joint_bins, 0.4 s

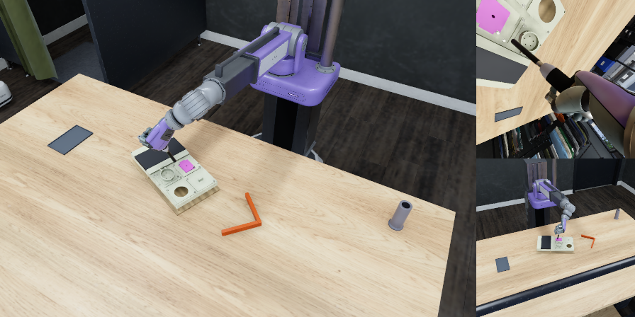R joints -2 99 187 -43 -72 -53, 779 -142 216, -3 -95 -32, 74 20 -64, 0, tips 36 66 101, 19 31 74, 5 29 74, -8 26 70, -18 29 65. Torso joints 520. Base. Camera 1409 559 1021, -61 -35 -71, -50 87 1

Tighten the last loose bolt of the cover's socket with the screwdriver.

137 130 113 170 166 79 0 128 128 128 128 128 128 128 128 128 128 128 128 128 128 128 128 128 128 128
